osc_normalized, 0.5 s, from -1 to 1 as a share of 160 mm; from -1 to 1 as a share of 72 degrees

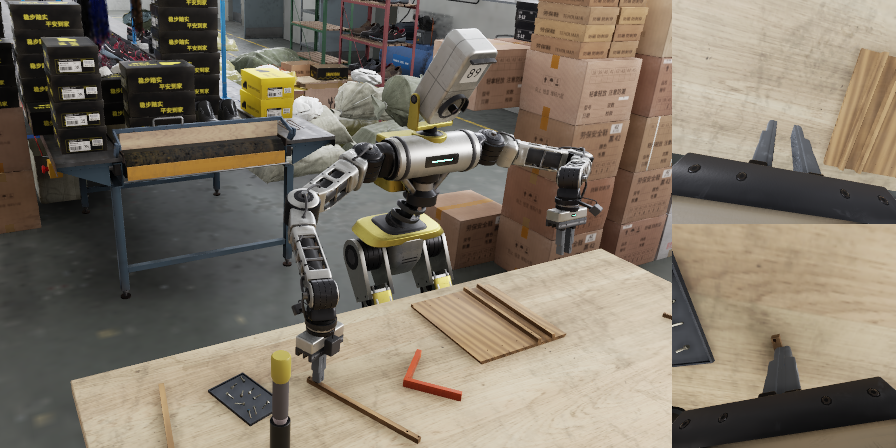R 452 -563 24, 1 -1 -100, -39 92 -1, 0. L 380 258 150, 14 0 -99, 0 -100 0, 21. Base. Camera 1479 -1127 897, -80 46 -39, 48 88 5

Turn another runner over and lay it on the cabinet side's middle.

[0.001, 0.001, 0.014, 0.002, -0.002, -0.002, 0.27, 0.001, -0.001, 0.002, -0.002, -0.002, 0.000, 0.63, 0.000, 0.000, 0.000]
